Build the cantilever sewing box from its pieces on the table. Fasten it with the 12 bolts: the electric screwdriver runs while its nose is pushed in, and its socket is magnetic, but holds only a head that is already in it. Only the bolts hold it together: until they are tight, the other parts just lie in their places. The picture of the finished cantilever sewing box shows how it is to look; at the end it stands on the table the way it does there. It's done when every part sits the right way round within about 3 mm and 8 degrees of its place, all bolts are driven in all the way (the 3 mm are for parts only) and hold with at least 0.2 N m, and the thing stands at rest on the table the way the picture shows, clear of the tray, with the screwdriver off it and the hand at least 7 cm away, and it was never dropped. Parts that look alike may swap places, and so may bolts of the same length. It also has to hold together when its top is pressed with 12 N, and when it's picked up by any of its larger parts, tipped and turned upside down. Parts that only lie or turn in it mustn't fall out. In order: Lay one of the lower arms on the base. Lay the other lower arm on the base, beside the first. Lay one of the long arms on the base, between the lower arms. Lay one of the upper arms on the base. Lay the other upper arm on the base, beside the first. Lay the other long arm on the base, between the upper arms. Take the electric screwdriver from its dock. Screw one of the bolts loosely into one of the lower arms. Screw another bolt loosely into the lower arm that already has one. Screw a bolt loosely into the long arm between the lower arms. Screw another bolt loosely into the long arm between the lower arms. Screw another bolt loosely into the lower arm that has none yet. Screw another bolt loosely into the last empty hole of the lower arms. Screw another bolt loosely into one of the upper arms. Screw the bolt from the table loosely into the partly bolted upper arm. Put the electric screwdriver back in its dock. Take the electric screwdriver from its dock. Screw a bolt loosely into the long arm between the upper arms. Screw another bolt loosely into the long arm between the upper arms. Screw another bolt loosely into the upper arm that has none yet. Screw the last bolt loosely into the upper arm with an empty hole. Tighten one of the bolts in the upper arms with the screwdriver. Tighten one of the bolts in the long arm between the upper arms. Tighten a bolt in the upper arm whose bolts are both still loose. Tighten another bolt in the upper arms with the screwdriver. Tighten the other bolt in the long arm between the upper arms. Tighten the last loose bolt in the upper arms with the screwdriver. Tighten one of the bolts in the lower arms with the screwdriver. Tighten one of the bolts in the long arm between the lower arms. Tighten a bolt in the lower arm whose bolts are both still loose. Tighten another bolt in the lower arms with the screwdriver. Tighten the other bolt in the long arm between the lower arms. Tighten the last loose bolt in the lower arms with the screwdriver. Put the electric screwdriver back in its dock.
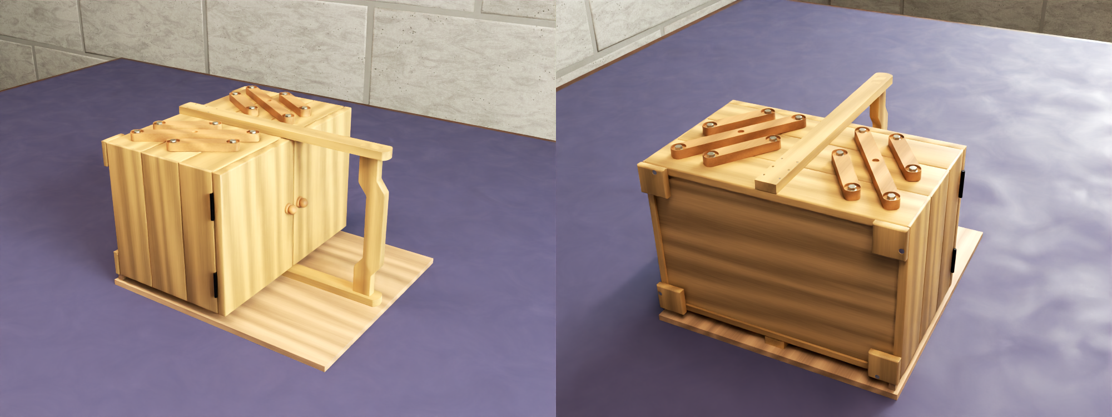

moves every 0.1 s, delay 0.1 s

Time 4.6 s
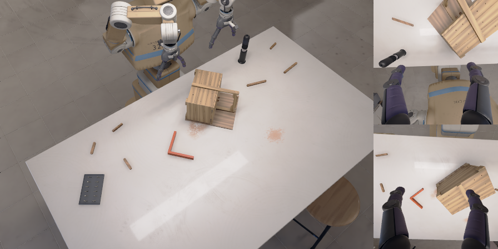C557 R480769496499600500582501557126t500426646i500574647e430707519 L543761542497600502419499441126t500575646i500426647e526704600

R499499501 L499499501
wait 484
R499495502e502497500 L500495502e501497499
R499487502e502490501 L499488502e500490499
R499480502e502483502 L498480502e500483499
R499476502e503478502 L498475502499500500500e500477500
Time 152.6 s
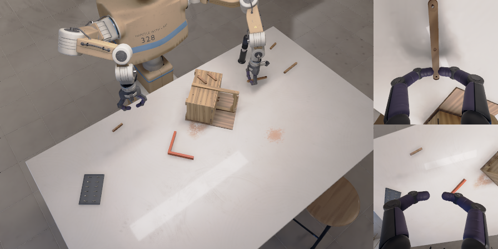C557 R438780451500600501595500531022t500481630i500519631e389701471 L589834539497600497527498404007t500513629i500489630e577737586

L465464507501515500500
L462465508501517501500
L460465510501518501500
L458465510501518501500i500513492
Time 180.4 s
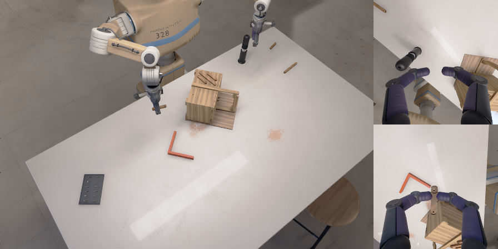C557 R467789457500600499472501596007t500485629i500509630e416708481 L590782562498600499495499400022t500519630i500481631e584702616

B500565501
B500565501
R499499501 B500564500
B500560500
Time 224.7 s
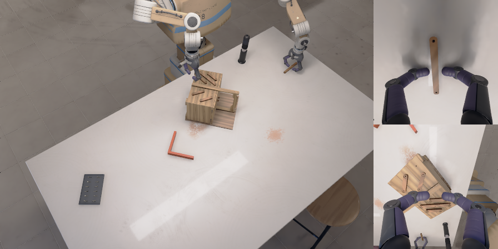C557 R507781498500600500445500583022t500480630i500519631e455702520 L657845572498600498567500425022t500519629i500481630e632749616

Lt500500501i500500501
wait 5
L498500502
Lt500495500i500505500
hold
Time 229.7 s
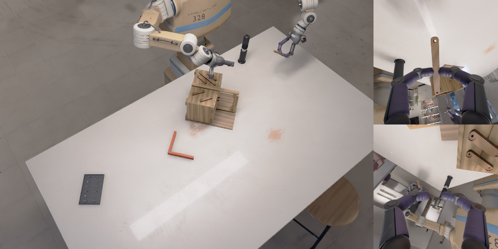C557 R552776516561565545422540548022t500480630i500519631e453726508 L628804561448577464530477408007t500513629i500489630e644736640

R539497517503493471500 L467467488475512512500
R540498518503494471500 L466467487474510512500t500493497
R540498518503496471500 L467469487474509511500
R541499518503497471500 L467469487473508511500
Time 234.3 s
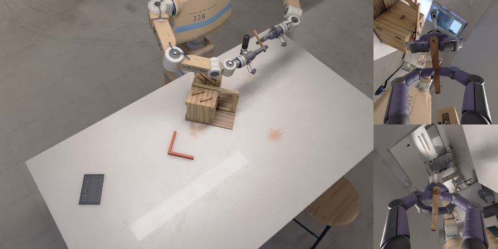C557 R599771539583498555472584545010t500487630i500514631e483761510 L589766546417498444529413459007t500513629i500489630e645761648

Rt500498499i500499499
Rt500502497i500495496
Rt500507496i500491494
Rt500509496i500488493
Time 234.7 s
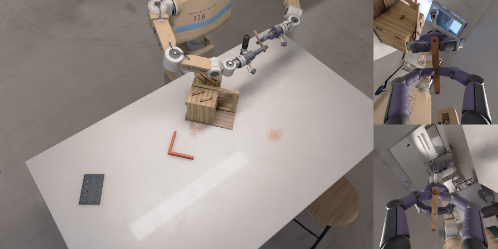C557 R599771539583498555472584545009t500486629i500512629e483761510 L589766546417498444529413460007t500513629i500489630e645761648

Rt500507496
Rt500508496i500488494
hold
hold
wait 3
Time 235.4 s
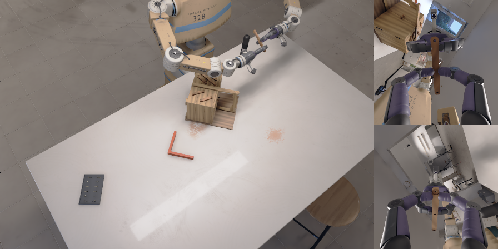C557 R599771539583498555472584545007t500488629i500511629e483761510 L589766546417498444529413460007t500513629i500489630e645761648

Lt500496498i500507497
Lt500499500i500501500
Lt500502500i500498500
Lt500504500i500496500
Lt500507499i500493499
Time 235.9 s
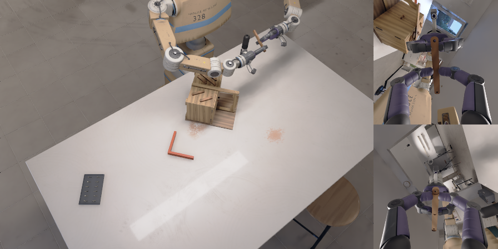C557 R599771539583498555472584545007t500488629i500511629e483761510 L589766546417498444529413460010t500514630i500487631e645761648

Lt500506500i500493500
Lt500503500i500495500
Li500498501
L500498501
L502498501
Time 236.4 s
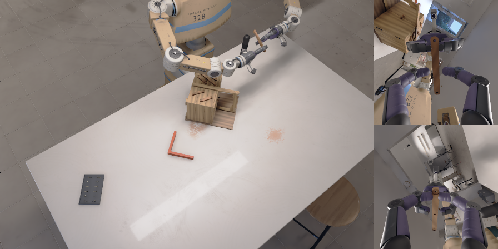C557 R599771539583498555472584545007t500488629i500511629e483761510 L589766546417498444529413460023t500520630i500481630e645761648

L505499503
L509499507
L513499512
L518499515
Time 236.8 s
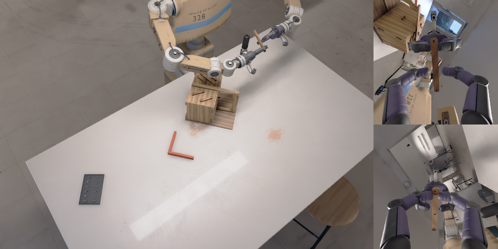C557 R599771539583498555472584545007t500488629i500511629e483761510 L593766548417498444529413460023t500520630i500481631e645760651

L517499514
L508499508
hold
hold
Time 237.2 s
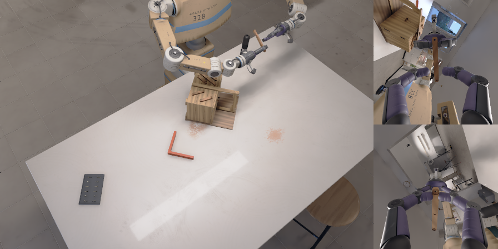C557 R599771539583498555472584545007t500488629i500511629e483761510 L599766553417498444529413460023t500520630i500481631e646760654

hold
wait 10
R496499499500500501500 L499498501
R492499496500500504500 L502497504502500498500
R484500491501501509500 L505496508505500494500
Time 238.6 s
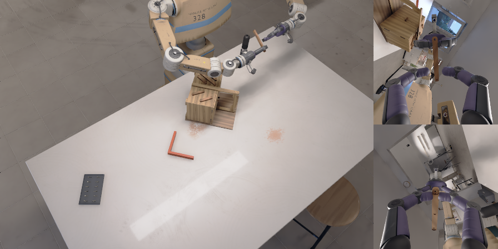C557 R599771539583499555471584545007t500488629i500511629e483761510 L599766553417498444529413460023t500520630i500481631e646760654

R473502485502501515500 L508496513509500491500
R464503478501501521500 L512496517512499488500
R458505474501502525500e471463492 L514495519514499486500
R454506473502504527500 L515495520514499486500e500464505
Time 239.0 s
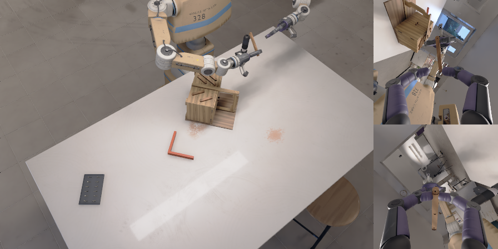C557 R587773531582519554452573548007t500488629i500511629e469749505 L604766559419519444517417447023t500520630i500481631e647748660

R452505473502506529500e473464499 L516496519515499485500
R453504474501506528500 L515496519514499485500
R453506471500508528500 L514499519515499485500
R455504471499509528500 L514499519515499485500
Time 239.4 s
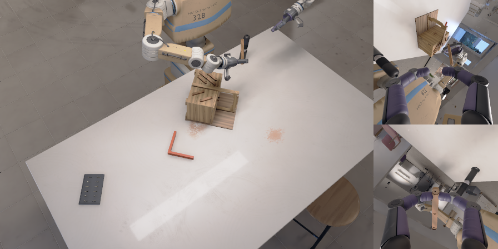C557 R566778518573549547432547557007t500488629i500511629e457735506 L612766567427546449502427431023t500520630i500481631e647734661

R456505472499510528500 L513501519514499485500
R457505473498512527500 L513502519514498485500
R458506473497513526500 L513503519515498484500
R459506474496513525500e509473510 L512505519515498484500
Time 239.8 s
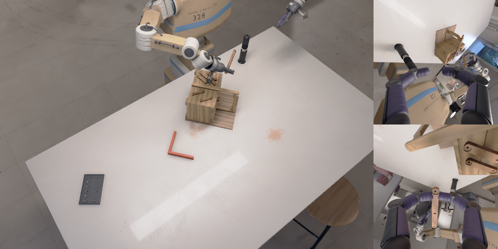C557 R549781507558573537429523567007t500488629i500511629e455726508 L618768574440568458491442419023t500520630i500481631e645725660

R458506474495514525500 L511507518514498484500e488473489
R457505474494516524500 L511509518514498485500e486470490
R458505473492516523500 L512510517514498485500e485472488
R457507472491517523500 L512511517514497484500
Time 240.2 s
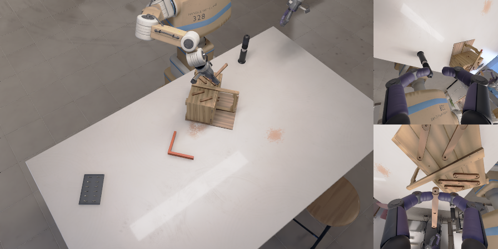C557 R528786493532593519444502583007t500488629i500511629e457714513 L625773584461588474482465408023t500520630i500481631e639712656

R457507472490518522500 L511511517513497483500e486478487
R462510476491516519500 L510511517512497484500
R472517483493511513500 L510510516511497485500
R483522490495506508500 L509509514510498487500e488487485
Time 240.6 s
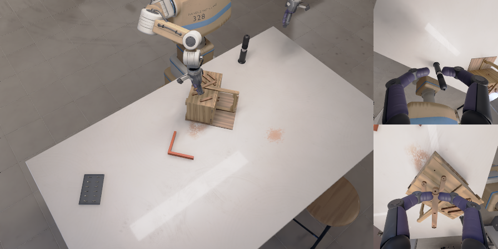C557 R511790482509599505464499593007t500488629i500511629e460711514 L631778590482598488481485403023t500520630i500481631e635705654

R493519496497503504500 L506506510507499491500
R498512500 L503502506504499495500
R499505502
L500500502501500499500
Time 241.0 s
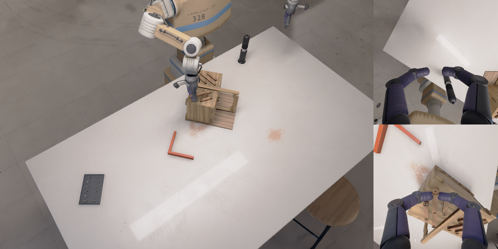C557 R506798479502600500470501595007t500488629i500511629e461715512 L635781595496600499482498402023t500520630i500481631e631702650

hold
R500499501 L499499501
Ri500488494
hold
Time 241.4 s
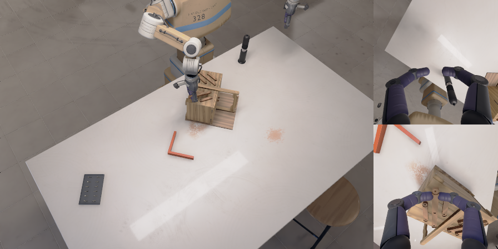C557 R506799479502600500469501595007t500488629i500511629e461715512 L635782595497600500482499402023t500520630i500481631e631702649

hold
hold
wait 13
R499499501501500498500
R499501501501499495500
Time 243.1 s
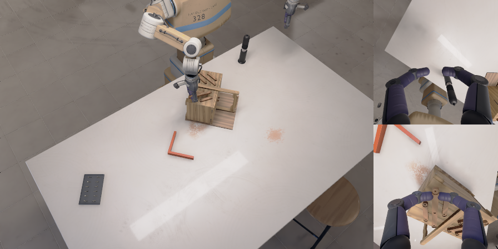C557 R507799479502600500469501595007t500488629i500511630e461715512 L635782595497600500482499402023t500520630i500481631e631702649

R499503501501499496500
R499504502
R500504502
R500504501t500507496i500489495
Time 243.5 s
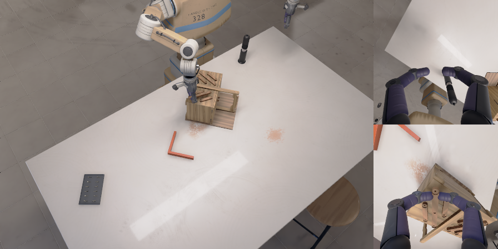C557 R506801479506600501469501595007t500488629i500511630e458717511 L635782595497600500482499402023t500520630i500481631e631702649

R499504501t500503498i500495498
R499502501t500499500i500501500
R499501501
Ri500500499
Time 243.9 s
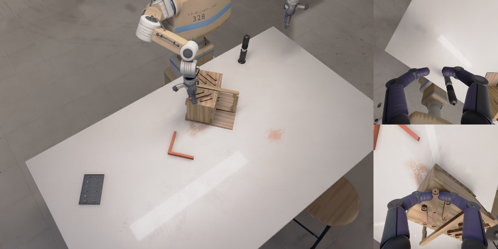C557 R506802479506600501469501595008t500487629i500512630e458718511 L635782595497600500482499402023t500520630i500481631e631702649

R500500502t500497500i500504500
hold
Rt500497501
Ri500502501
